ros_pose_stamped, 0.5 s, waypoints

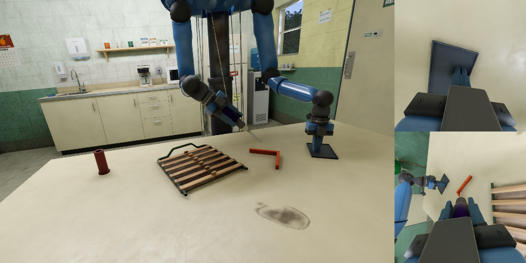R 498 -3 196, 14 75 -64, 50 -61 -61, 38. L 452 362 16, 4 -1 -100, -26 -97 0, 2. Base. Camera 1224 -130 412, -94 -4 -33, -2 100 -8
right_pose: {position: {x: 0.4983, y: -0.0026, z: 0.1959}, orientation: {x: -0.882, y: -0.211, z: -0.169, w: 0.386}}
right_gripper: {position: 0.0383}
left_pose: {position: {x: 0.4523, y: 0.3624, z: 0.0156}, orientation: {x: 0.991, y: -0.129, z: 0.021, w: 0.002}}
left_gripper: {position: 0.0016}
base: {forward: 0.0000, left: 0.0000, turn_left: 0.000}

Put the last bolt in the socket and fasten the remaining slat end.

right_pose: {position: {x: 0.4985, y: -0.0025, z: 0.1965}, orientation: {x: -0.882, y: -0.210, z: -0.169, w: 0.387}}
right_gripper: {position: 0.0293}
left_pose: {position: {x: 0.4540, y: 0.3526, z: 0.0371}, orientation: {x: 0.996, y: -0.086, z: 0.011, w: 0.011}}
left_gripper: {position: 0.0000}
